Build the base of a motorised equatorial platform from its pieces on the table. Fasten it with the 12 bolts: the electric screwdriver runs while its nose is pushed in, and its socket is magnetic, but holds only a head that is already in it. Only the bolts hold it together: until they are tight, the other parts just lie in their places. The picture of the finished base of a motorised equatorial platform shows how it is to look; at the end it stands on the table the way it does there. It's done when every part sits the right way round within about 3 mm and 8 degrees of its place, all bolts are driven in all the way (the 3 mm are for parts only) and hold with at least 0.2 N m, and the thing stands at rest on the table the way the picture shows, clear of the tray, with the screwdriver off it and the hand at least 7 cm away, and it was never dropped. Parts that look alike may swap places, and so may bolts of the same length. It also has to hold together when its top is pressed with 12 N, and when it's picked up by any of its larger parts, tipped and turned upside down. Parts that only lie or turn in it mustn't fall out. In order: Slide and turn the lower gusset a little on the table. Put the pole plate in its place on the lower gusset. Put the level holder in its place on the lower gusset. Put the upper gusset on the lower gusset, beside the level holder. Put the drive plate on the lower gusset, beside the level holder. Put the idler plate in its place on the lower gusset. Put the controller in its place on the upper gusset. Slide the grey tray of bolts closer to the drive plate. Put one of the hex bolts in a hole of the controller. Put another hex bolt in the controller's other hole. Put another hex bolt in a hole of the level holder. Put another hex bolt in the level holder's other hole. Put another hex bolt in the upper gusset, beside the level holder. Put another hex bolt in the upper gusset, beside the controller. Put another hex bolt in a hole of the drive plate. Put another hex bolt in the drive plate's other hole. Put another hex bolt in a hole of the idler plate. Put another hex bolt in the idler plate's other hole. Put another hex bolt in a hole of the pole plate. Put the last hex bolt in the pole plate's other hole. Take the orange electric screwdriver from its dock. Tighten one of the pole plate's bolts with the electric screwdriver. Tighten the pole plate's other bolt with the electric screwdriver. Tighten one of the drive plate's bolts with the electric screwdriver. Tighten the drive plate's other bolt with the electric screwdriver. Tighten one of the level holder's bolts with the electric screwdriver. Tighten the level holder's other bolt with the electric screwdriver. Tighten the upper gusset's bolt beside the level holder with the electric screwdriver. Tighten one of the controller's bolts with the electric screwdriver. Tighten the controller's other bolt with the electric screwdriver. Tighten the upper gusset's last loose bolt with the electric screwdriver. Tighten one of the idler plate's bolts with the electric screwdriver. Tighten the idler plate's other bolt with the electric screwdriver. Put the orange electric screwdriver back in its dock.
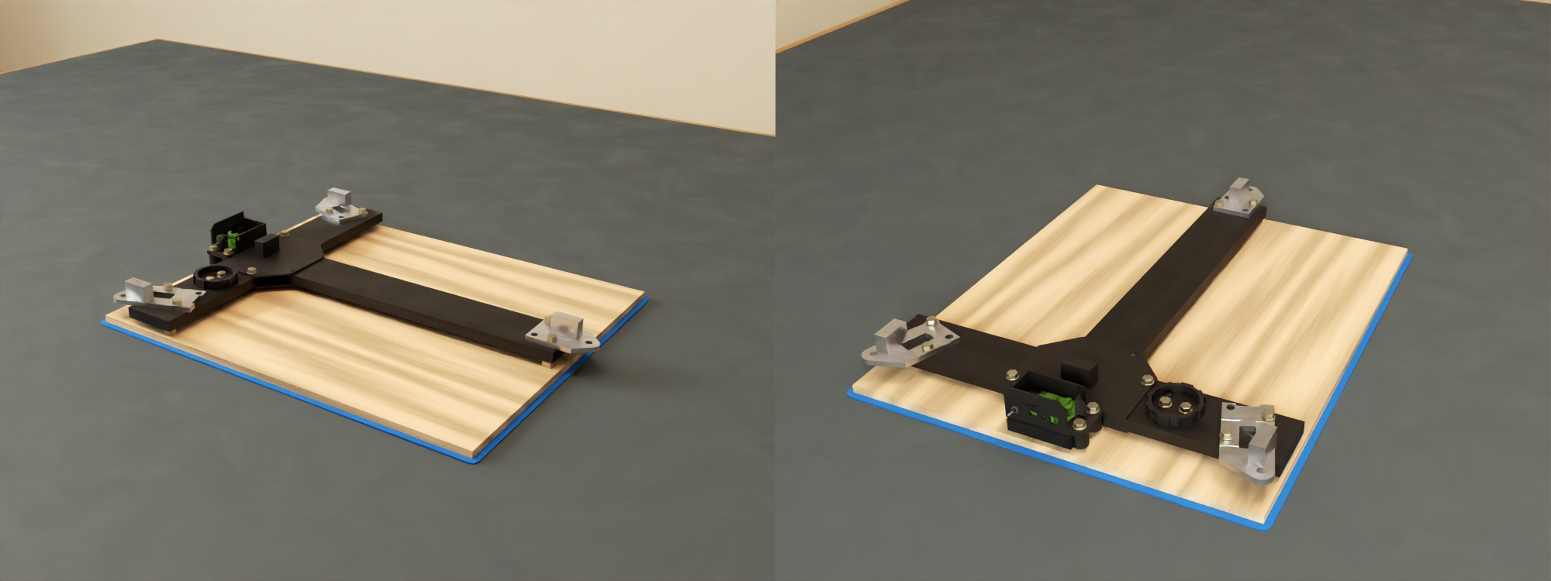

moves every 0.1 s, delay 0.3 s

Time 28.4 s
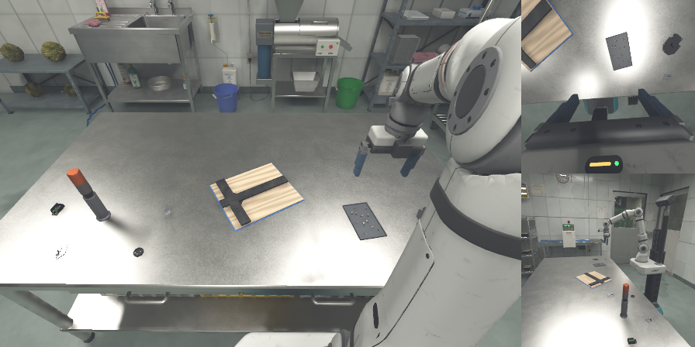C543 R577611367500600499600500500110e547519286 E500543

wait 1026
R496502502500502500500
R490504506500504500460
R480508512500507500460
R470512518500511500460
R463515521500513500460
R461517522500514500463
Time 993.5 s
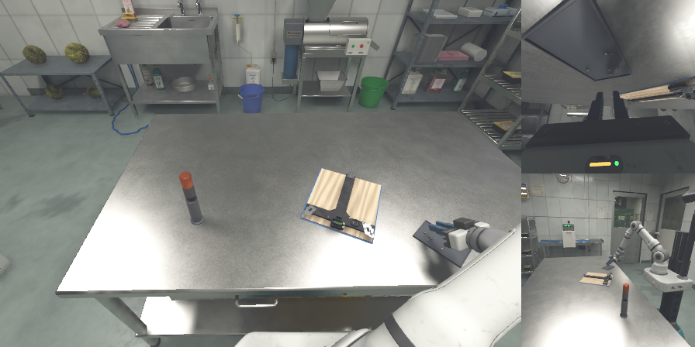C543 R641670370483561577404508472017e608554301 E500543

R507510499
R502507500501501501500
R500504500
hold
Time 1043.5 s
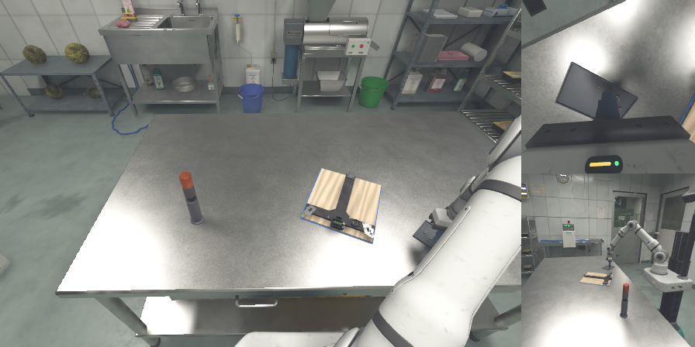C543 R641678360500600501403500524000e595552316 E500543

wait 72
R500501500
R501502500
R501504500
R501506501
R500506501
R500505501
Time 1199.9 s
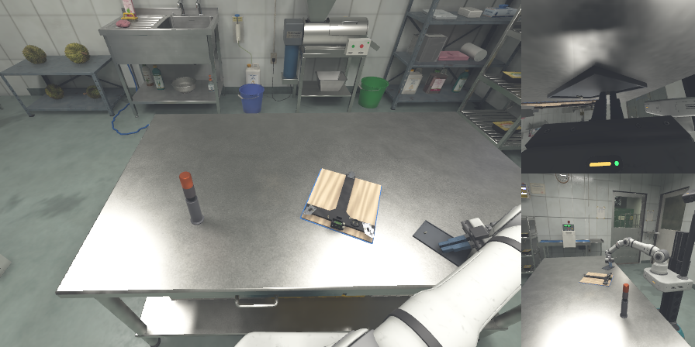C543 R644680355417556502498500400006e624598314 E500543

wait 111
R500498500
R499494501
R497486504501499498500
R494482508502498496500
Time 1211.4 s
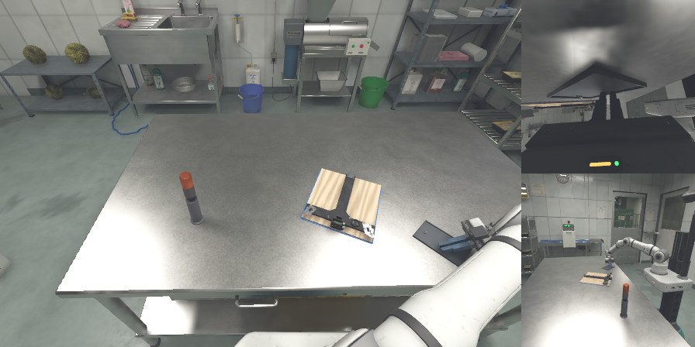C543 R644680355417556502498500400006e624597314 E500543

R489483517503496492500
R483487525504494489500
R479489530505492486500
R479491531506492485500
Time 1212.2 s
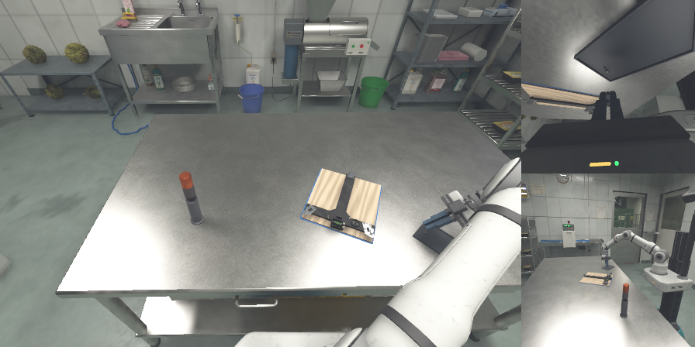C543 R633670370434575498512509401006e611577321 E500543

R478495532506493485500
R477496531506493485500
R478497531506492485500
R479497531506492485500
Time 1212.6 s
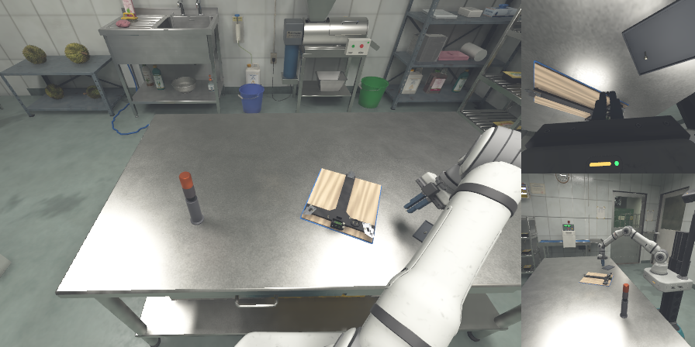C543 R621667387456590500529514405006e595564328 E500543

R478499532506492485500
R478499532507492484500
R478501532507492484500
R478502531506492485500
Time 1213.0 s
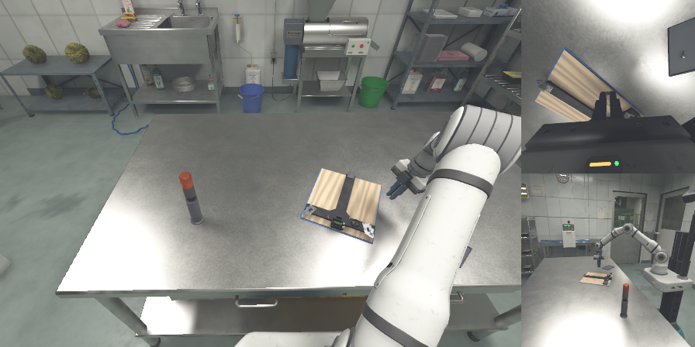C543 R612666400477597504543514411006e583558332 E500543

R478503532506492485500
R478503532506493485500
R478504531506493485500
R478505531506492485500
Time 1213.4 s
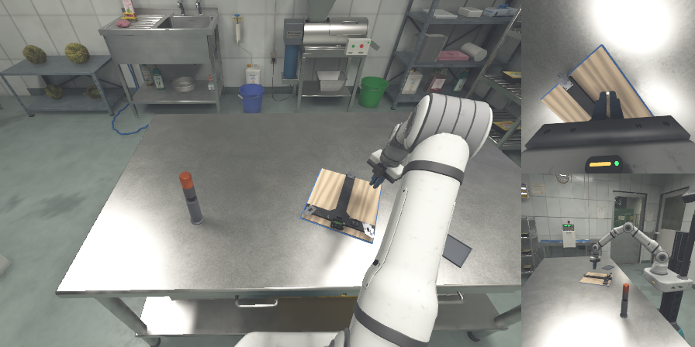C543 R604667413497599511555511417006e574556336 E500543

R479506530506492486500
R481506527506493488500
R487509519505495491500
R492512511503497494500
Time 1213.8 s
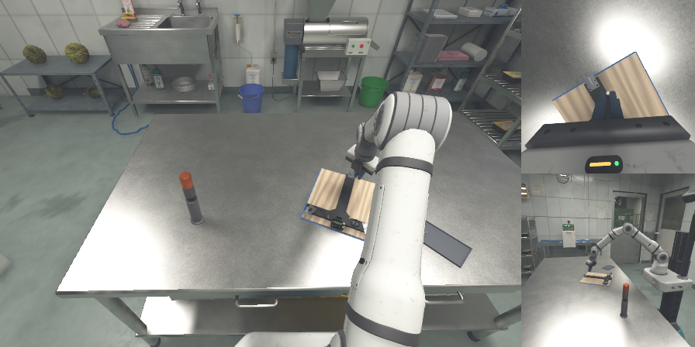C543 R593669428519596522567503426006e561558343 E500543

R496511505
R499508501
R501504499
hold
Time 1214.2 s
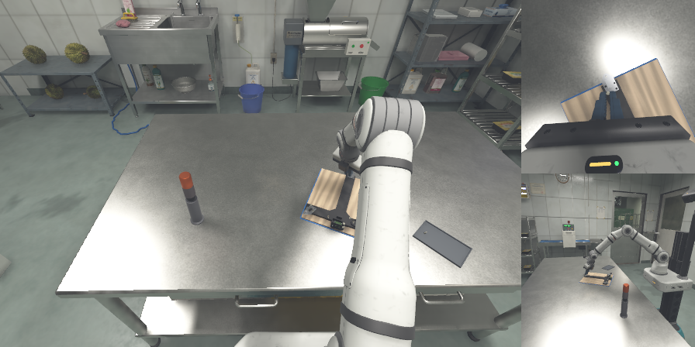C543 R589673434527592527571500430006e557561346 E500543

hold
hold
hold
R500500500
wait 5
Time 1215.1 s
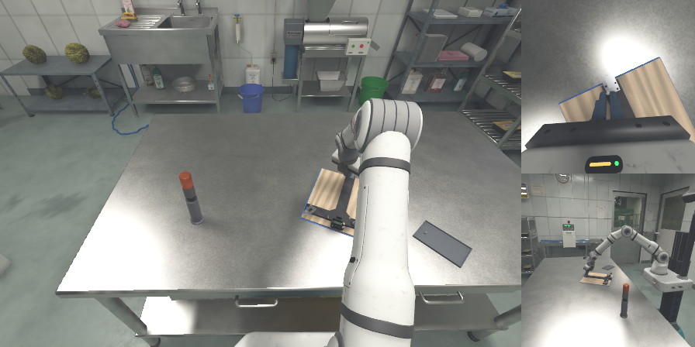C543 R589675434527592527571500430006e557563347 E500543

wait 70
R500501499
R501502499
R501503500
R500502500
R499502500
R500502500
R500502500
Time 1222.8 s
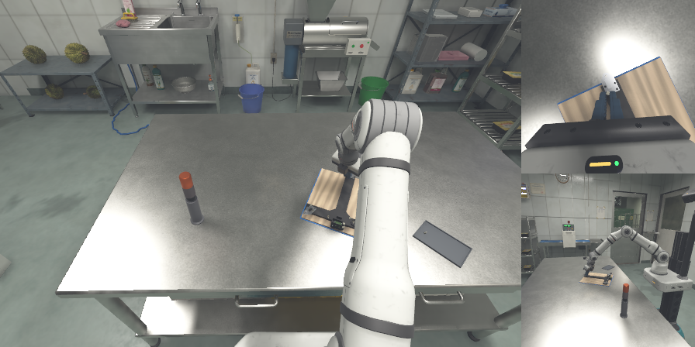C543 R589676434527592527571500430006e557563347 E500543

hold
hold
hold
hold
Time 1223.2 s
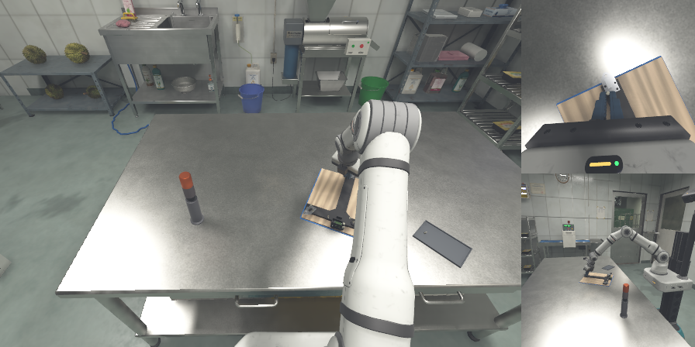C543 R589677434527592527571500430006e557563347 E500543

hold
hold
hold
hold
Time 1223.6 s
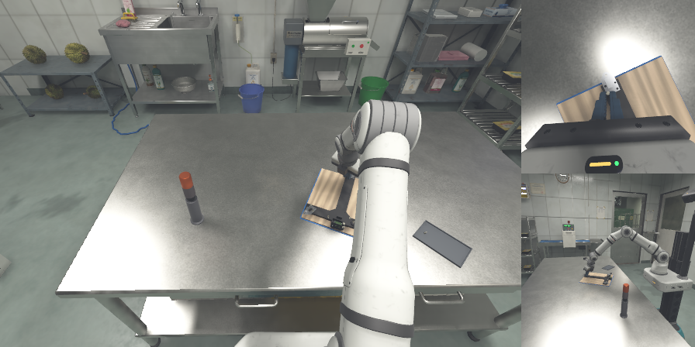C543 R589677434527592527571500430006e557564347 E500543

hold
hold
hold
hold
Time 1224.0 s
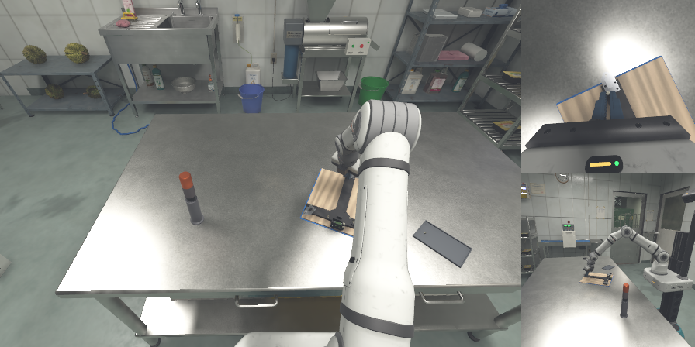C543 R589677434527592527571500430006e557564347 E500543

hold
hold
hold
hold
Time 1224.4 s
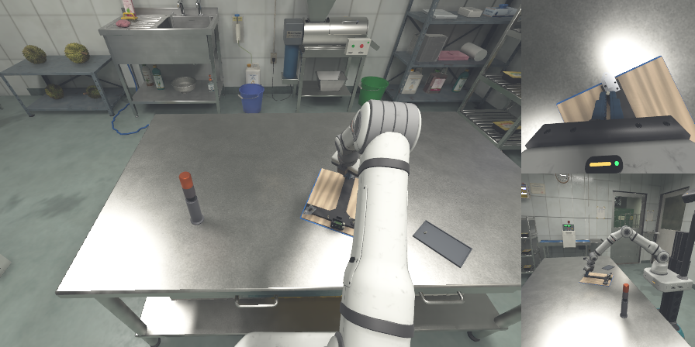C543 R589677434527592527571500430006e557564347 E500543

hold
hold
hold
hold
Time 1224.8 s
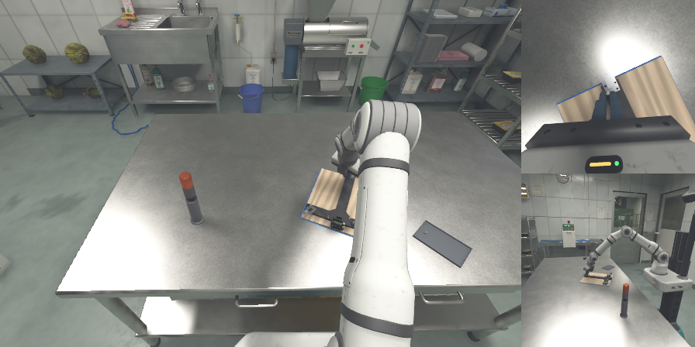C543 R589677434527592527571500430006e557564347 E500543

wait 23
R500500500500500500505
hold
hold
hold
hold
hold
hold
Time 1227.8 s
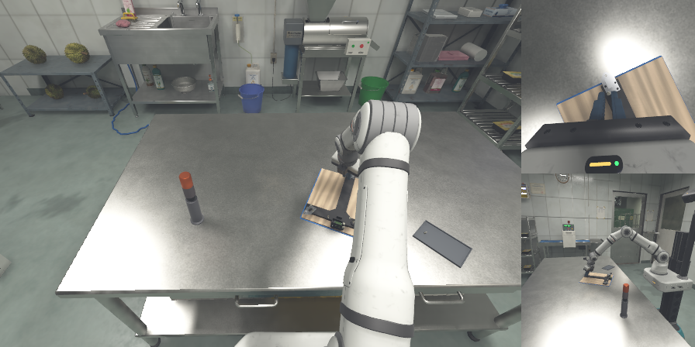C543 R589677434527592527571500430011e557564347 E500543

hold
hold
hold
hold
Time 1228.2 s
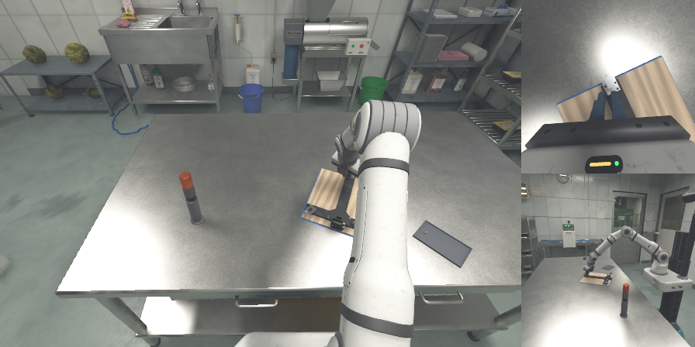C543 R589677434527592527571500430011e557564347 E500543

hold
hold
hold
hold
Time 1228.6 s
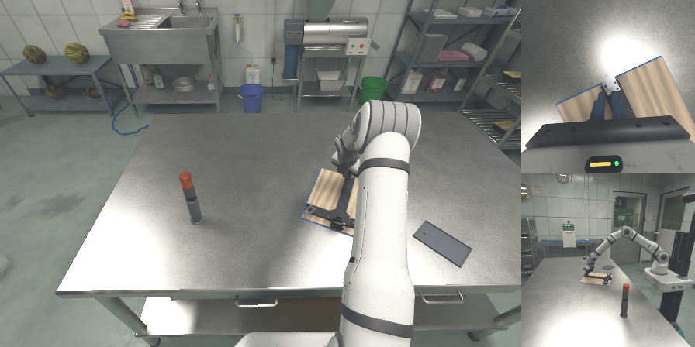C543 R589677434527592527571500430011e557564347 E500543

hold
hold
hold
hold
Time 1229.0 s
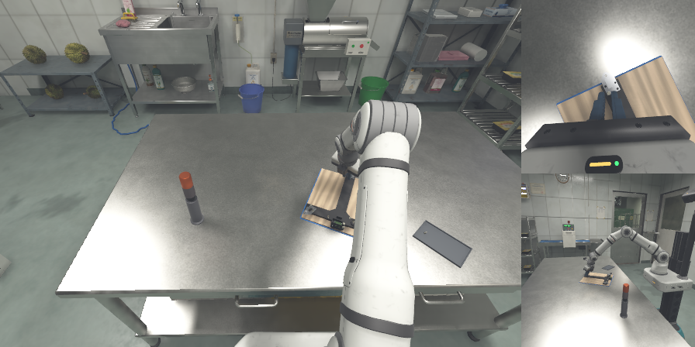C543 R589677434527592527571500430011e557564347 E500543

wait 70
R500498499
R500495500
R501490500
R502484498499498499500
R503481495498496498506
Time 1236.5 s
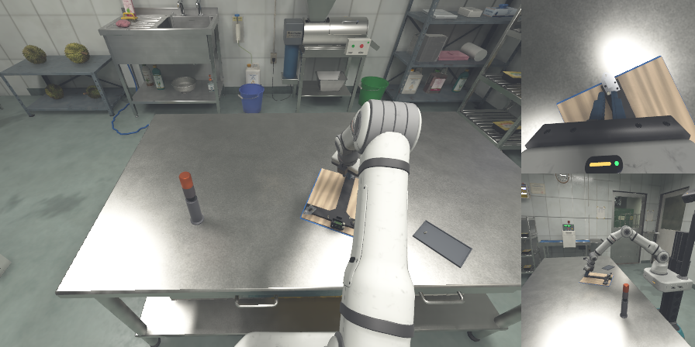C543 R589676434527592527571500430011e557563347 E500543

R506485492495492496500
R509491490493488495500
R510495487492486494500
R511496486492485493500
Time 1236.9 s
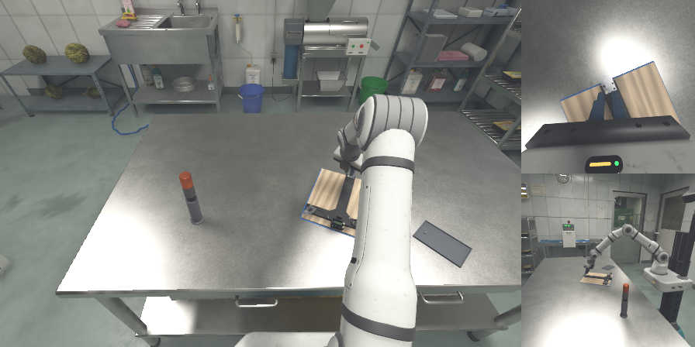C543 R591669432528592526576495435017e557559344 E500543

R511496486492485493500
R511497485492485493500
R511496485491485493500
R511496486491485493500
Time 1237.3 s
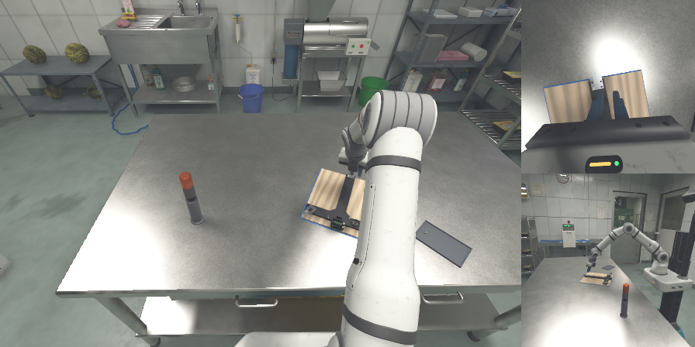C543 R595667427531592522586482452017e558557342 E500543

R512496487492484494500
R512496486492484494500
R511496485492485493500
R511496485491485493500
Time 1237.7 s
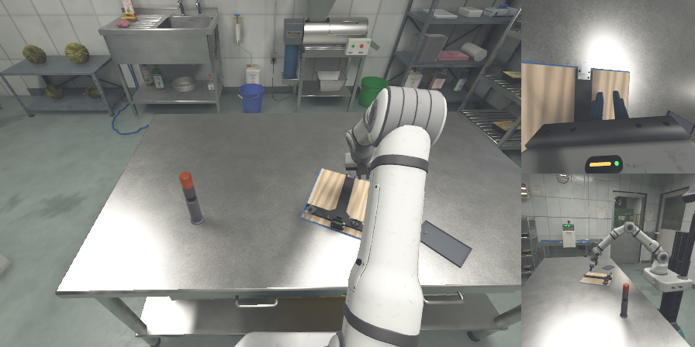C543 R600666421536591518592468476017e559554340 E500543

R512496486491485493500
R512497486492485493500
R511497487492485493500
R511496486492485493500
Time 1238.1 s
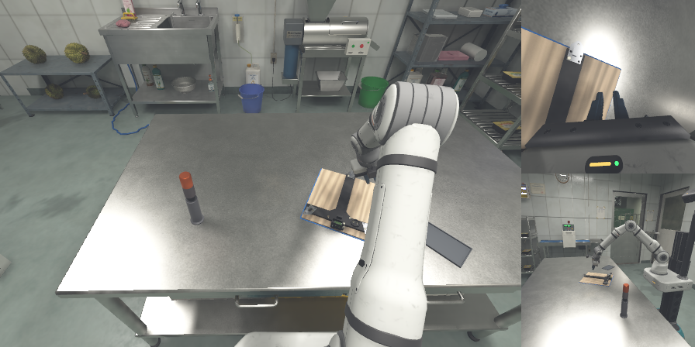C543 R605664415541590516591458503017e560551337 E500543

R511496486492485493500
R511496486491485493500
R512496486491485493500
R512496486492485493500
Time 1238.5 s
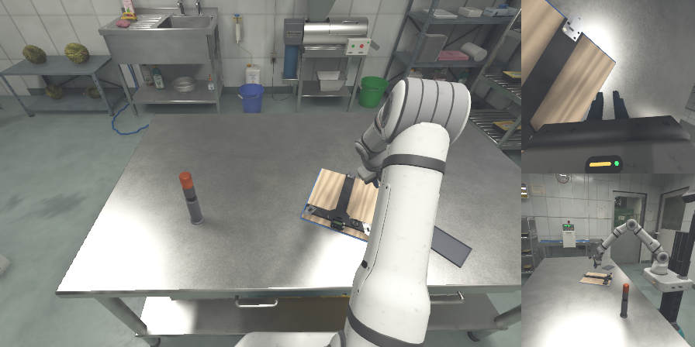C543 R610663409547587515582451529017e561549334 E500543

R511497486492485493500
R511497487492485493500
R511498486492485493500
R511498485491485494500
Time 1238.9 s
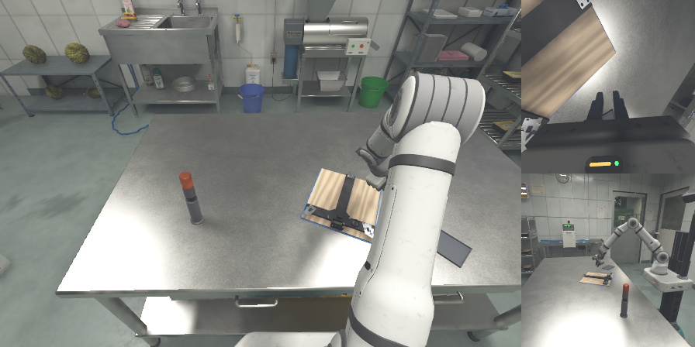C543 R615661403552584516567448553017e562546331 E500543

R511499486491484494500
R512499486492484493500
R511499485492485493500
R510500486492485493500
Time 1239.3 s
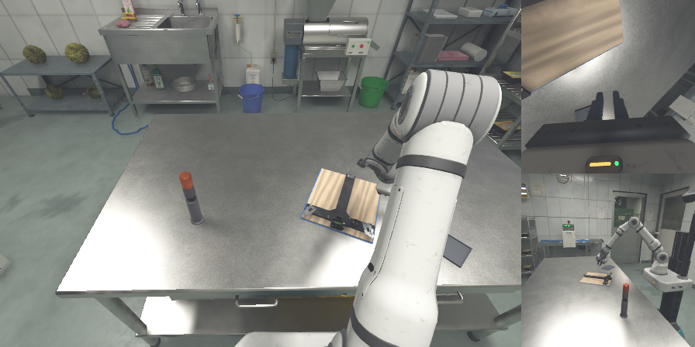C543 R620660397556581518547451573017e564544328 E500543

R511501486492485493500
R512502486492485493500
R512502485492485493500
R511504486492485493500
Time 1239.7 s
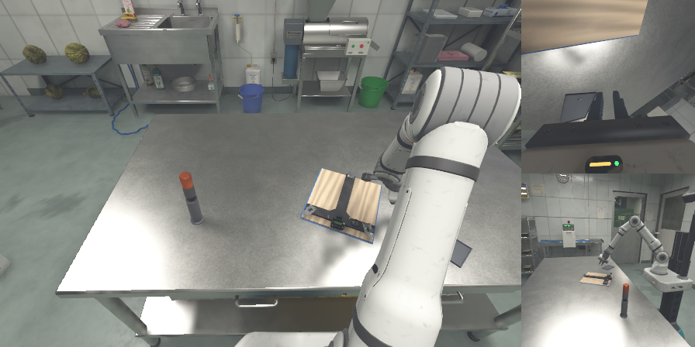C543 R624660391560577522523457587017e566542325 E500543

R511505486492485493500
R511506486491485493500
R511507486491485494500
R511508486492485494500
